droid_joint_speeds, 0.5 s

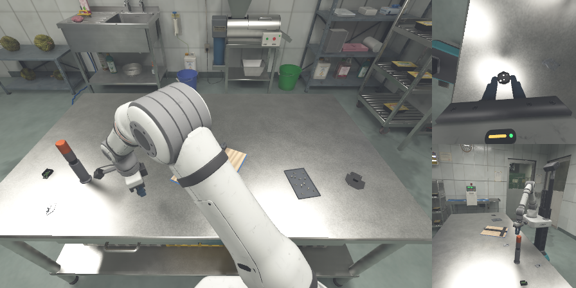R joints -49 41 94 -5 46 -66, 445 428 88, 3 -5 -100, 88 48 1, 29. Torso joints 455. Base. Head 0 43. Camera 6 151 731, 73 1 -69, 1 -100 0

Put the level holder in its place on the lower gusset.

[0.31, -0.18, 0.32, 0.00, -0.11, 0.39, 1.00, 0.000, 0.000, 0.000, 0.000, 0.00, 0.00]
